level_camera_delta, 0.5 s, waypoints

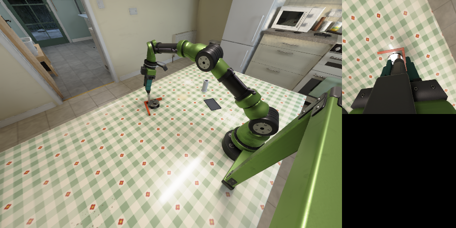R -150 396 615, -27 96 -11, -38 0 92, 37. Camera 547, 0 73 69, 100 0 0

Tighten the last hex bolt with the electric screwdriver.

R503507503501501499463
